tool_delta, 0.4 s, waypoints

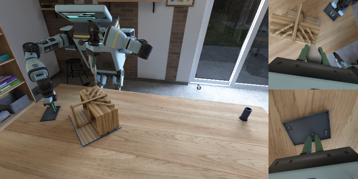R -577 679 795, 0 100 0, -15 0 99, 12. L -269 364 856, -20 97 -14, -60 -1 80, 33. Base. Camera 1468, 0 54 84, 100 0 0

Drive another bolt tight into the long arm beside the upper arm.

R494500507 L500500499500500500467 B500500500
